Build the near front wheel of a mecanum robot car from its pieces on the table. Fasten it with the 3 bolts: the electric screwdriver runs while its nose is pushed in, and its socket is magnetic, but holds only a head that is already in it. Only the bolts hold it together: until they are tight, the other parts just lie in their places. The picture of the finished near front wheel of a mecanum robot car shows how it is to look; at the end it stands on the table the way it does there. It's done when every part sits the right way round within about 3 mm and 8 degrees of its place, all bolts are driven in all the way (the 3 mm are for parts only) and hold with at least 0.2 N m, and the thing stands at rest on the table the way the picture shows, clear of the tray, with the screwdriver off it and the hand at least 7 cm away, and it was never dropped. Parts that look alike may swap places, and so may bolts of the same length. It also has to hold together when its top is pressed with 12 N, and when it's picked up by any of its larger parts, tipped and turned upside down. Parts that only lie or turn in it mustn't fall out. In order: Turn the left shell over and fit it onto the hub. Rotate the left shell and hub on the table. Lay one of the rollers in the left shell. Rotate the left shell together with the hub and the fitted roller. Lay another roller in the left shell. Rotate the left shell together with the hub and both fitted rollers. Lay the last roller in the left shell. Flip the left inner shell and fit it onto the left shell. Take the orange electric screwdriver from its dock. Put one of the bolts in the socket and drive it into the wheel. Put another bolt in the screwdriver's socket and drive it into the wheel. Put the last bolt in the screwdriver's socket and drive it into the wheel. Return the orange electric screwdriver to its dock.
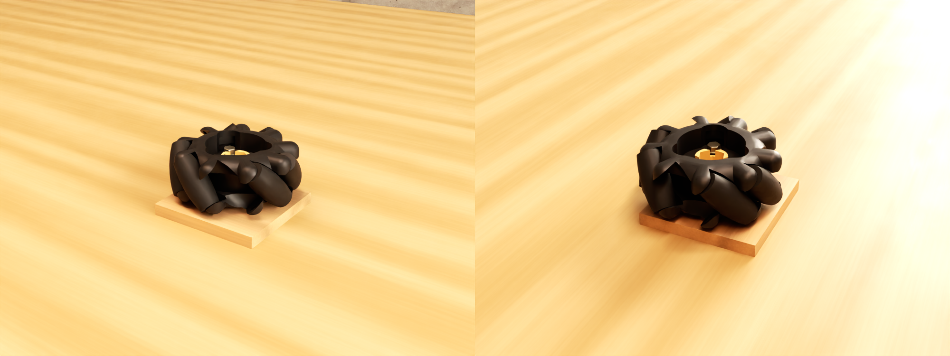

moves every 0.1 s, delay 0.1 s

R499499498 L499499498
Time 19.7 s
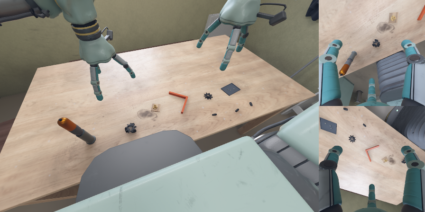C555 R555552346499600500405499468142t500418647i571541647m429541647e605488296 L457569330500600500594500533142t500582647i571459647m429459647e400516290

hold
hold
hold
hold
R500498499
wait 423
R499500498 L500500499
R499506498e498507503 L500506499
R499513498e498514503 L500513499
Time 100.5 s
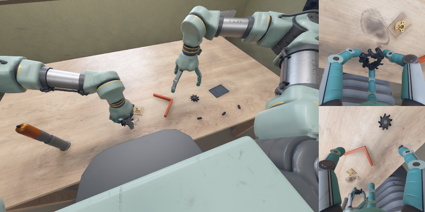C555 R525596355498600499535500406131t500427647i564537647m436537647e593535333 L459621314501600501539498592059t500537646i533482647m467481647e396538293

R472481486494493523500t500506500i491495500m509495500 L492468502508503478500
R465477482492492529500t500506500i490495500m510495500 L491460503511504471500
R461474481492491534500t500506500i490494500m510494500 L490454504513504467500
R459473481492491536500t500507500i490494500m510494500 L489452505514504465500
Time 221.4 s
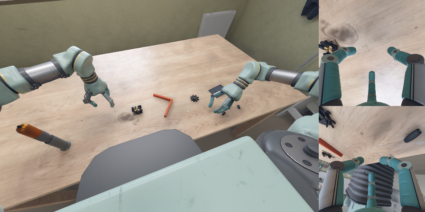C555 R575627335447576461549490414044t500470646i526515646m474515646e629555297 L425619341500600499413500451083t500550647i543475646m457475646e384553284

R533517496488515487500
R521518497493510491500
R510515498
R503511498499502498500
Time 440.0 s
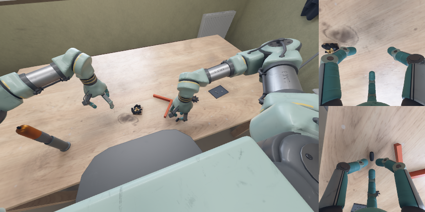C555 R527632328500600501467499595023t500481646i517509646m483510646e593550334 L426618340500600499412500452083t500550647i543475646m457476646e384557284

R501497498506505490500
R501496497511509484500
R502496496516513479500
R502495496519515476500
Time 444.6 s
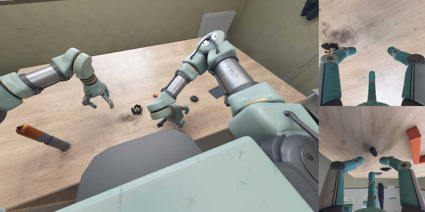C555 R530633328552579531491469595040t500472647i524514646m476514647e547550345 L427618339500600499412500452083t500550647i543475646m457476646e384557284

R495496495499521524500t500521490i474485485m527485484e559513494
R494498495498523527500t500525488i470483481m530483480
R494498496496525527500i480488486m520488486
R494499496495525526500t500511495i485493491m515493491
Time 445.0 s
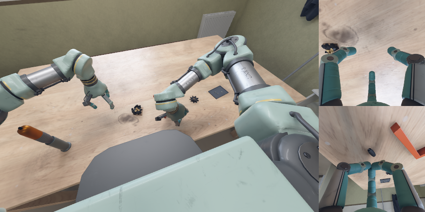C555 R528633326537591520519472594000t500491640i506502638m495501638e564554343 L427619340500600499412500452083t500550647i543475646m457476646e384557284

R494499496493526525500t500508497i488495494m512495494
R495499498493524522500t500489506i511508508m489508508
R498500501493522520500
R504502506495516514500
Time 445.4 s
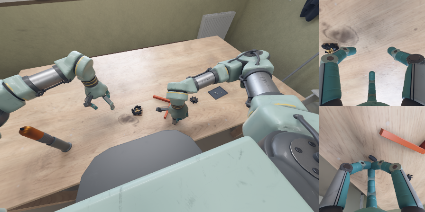C555 R529632325513599506551488585000t500490642i506502640m494502640e588559337 L431618339500600499412500452083t500550647i543475646m457476646e388556283

R511504512t500496502m494504503
R513506513
R511506511
R507506506
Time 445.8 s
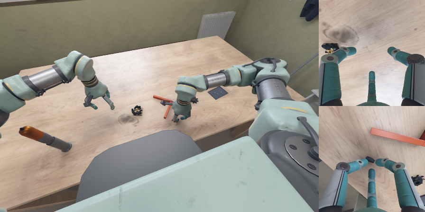C555 R531634328501600500564499577022t500481647i516509646m484509646e599562331 L431618339500600499412500452083t500550647i543475646m457476646e388556283

R503505502
R500503501
R498501501
R496500502
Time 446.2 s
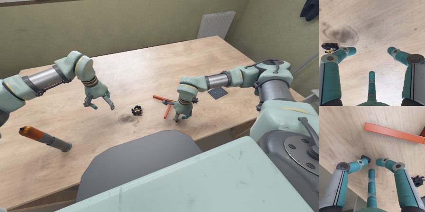C555 R533636330501600500564499577023t500481647i517510646m484509647e601563330 L431618339500600499412500452083t500550647i543475646m457476646e388556283

R496500503
hold
R498499501
R499497500
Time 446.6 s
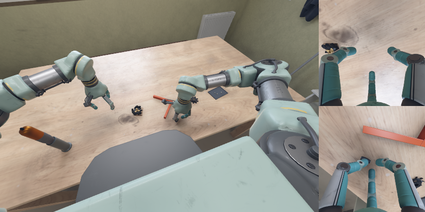C555 R532636331501600500564499577022t500481646i517510646m484509647e600563331 L431618339500600499412500452083t500550647i543475646m457476646e388556283

R499496499
R498494497
R497493495
R494495491
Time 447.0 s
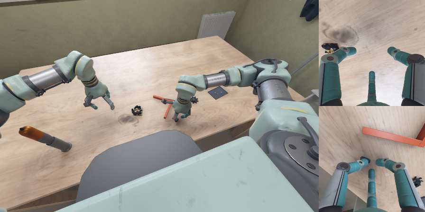C555 R531636331501600500564499577022t500481647i517510646m484509647e600562331 L431618339500600499412500452083t500550647i543475646m457476646e388556283

R491497486
R489500484
R489502484
R492504488
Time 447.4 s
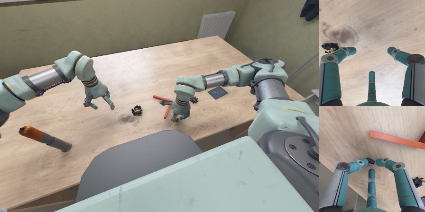C555 R529635328501600501563499577022t500481647i517510646m484509647e597563332 L431618339500600499412500452083t500550647i543475646m457476646e388556283

R496505492
R499504496
R500502498
hold
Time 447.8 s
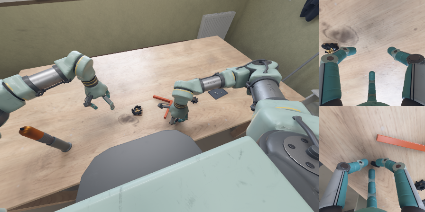C555 R527636325501600500563499577022t500481647i517510646m484509647e595565333 L431618339500600499412500452083t500550647i543475646m457476646e388556283

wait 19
R499500499
R499502499
R500504500500499500500
R500505500
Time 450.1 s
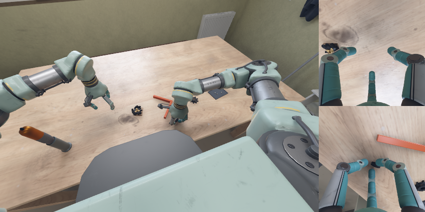C555 R527637325501600500563499577022t500481647i517510646m484509647e595565333 L431618339500600499412500452083t500550647i543475646m457476646e388556283

R500505500
R500505499
R500504499
R500504499
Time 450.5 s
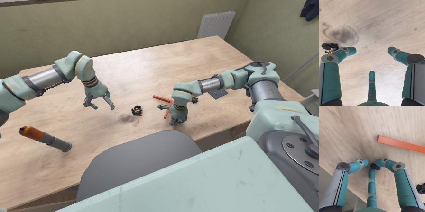C555 R527639325501600500563499578022t500481647i517510646m484509647e595566333 L431618339500600499412500452083t500550647i543475646m457476646e388556283

R500499499
hold
hold
hold
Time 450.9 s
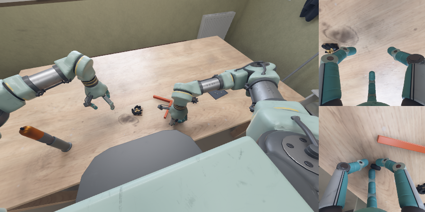C555 R527639325501600500563499578022t500481646i517510646m484510646e595566333 L431618340500600499412500452083t500550647i543475646m457476646e388556284

hold
Rt500499500
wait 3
Rt500502500i498499500m502499500
R500498499t500504500i496498500m504498500
hold
Rt500504500i496498500m504497500
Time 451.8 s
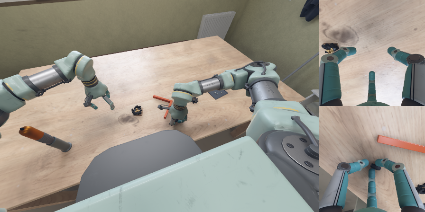C555 R527639325501600500563499578018t500483646i515509646m485508647e595566333 L431618339500600499412500452083t500550647i543475646m457476646e388556283

R500499499t500504500i496498500m504498500
Rt500504500i496498500
Rt500502499i497498498m504498498
R500500499t500503497i493496495m508496495
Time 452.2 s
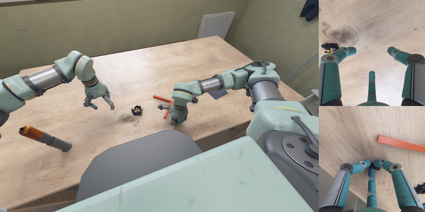C555 R527639325501600500563499578011t500488646i512507647m488507647e595566333 L431618339500600499412500452083t500550647i543475646m457476646e388556283

Rt500503497i493496495m508496495
Rt500504498i491496496m509496496
hold
hold
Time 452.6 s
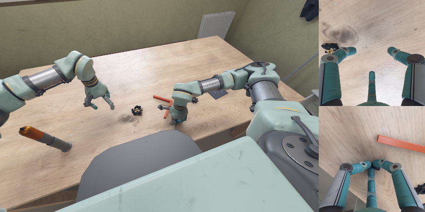C555 R527639325501600500563499578007t500489644i511505646m489504646e595566333 L431618339500600499412500452083t500550647i543475646m457476646e388556283

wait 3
Ri491498496
hold
Rm509498495
hold
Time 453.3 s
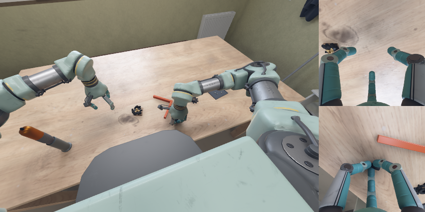C555 R527639325501600500563499578007t500490645i511505646m489504646e595566333 L431618339500600499412500452083t500550647i543475646m457476646e388556283

hold
Rm509498496
hold
hold
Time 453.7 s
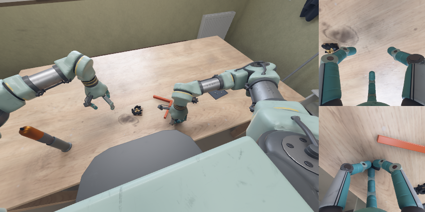C555 R527639325501600500563499578007t500490644i511505646m489505646e595566333 L431618339500600499412500452083t500550647i543475646m457476646e388556283

Rt500502500
hold
hold
hold
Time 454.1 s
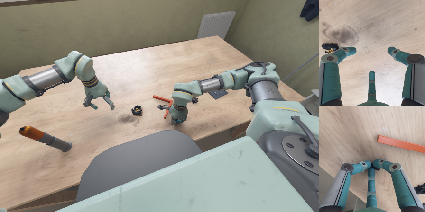C555 R527639325501600500563499578007t500490645i511505646m489505646e595566333 L431618339500600499412500452083t500550647i543475646m457476646e388556283

Rm510498496
hold
hold
hold
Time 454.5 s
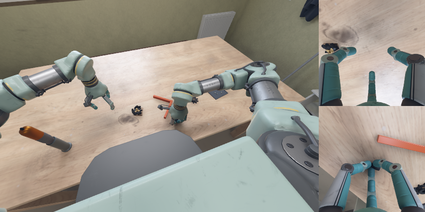C555 R527639325501600500563499578007t500490645i511505646m489505646e595566333 L431618339500600499412500452083t500550647i543475646m457476646e388556283

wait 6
Ri490498496
hold
hold
hold
hold
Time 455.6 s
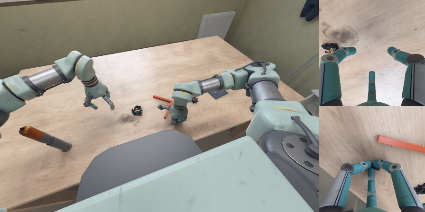C555 R527639325501600500563499578007t500490645i511505646m489505646e595566333 L431618339500600499412500452083t500550647i543475646m457476646e388556283

R500498499
R499495499
R499490499i490498495
R499484499t500502499
R498479500499499502500m510498495
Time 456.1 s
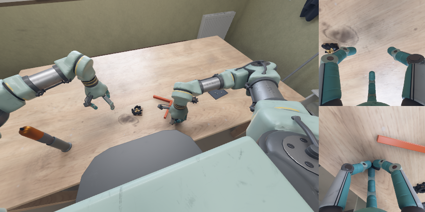C555 R527638325501600500563499578007t500490645i511505646m489505646e595566333 L431618339500600499412500452083t500550647i543475646m457476646e388556283

R495475501498499503500
R489473504496498507500
R481474506494497511500
R472477509491495517500
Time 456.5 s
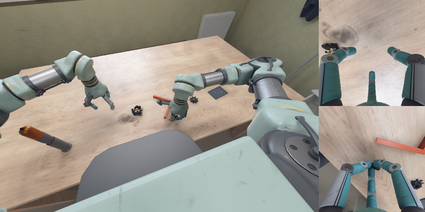C555 R524630326496600498561504579007t500490645i511505646m489505646e596562333 L431618339500600499412500452083t500550647i543475646m457476646e388556283

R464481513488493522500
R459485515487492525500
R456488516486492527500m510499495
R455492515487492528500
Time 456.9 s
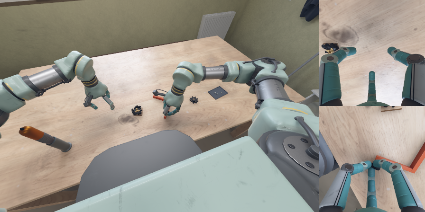C555 R512624330473595483551529581007t500490645i511505646m489505646e598563332 L431618339500600499412500452083t500550647i543475646m457476646e388556283

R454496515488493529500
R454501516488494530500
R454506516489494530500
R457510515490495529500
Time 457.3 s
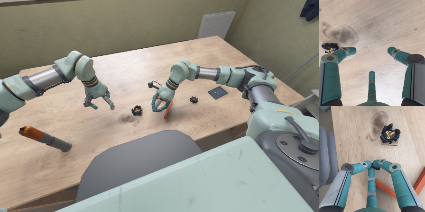C555 R496623334447578466530555578007t500490645i511505646m489505646e595571331 L431618339500600499412500452083t500550647i543475646m457476646e388556283

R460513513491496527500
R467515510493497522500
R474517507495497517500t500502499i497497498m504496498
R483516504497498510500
